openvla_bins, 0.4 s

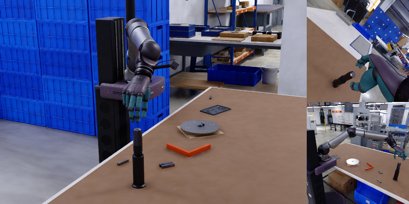R -45 47 1348, -3 98 19, -36 17 -92, 54, tips 15 12 124, 23 81 125, 6 81 125, -10 41 66, -21 39 60. Base. Camera 682, -1 -96 -29

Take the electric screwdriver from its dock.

127 135 128 128 122 126 144 128 128 128 128 128 128 128 128 128 128 128 128 128 128 128 128 128 128
